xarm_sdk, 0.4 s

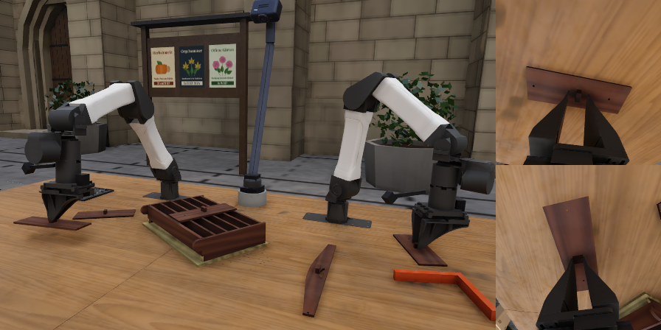R 506 -343 65, 9 0 -100, -98 -20 -9, 16. L 199 514 22, 0 -1 -100, -95 -32 0, 31. Camera 1119 433 368, -91 -37 -19, -38 93 1
right.set_servo_cartesian([505.8, -342.9, 65.4, -174.8, -1.0, -78.8])
right.set_gripper_position(186)
left.set_servo_cartesian([199.5, 514.2, 21.5, 179.9, -0.5, -71.5])
left.set_gripper_position(348)

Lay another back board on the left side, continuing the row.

right.set_servo_cartesian([493.0, -288.0, 87.5, -173.0, 2.1, -99.2])
right.set_gripper_position(130)
left.set_servo_cartesian([199.3, 514.1, 21.4, 179.8, -0.6, -71.4])
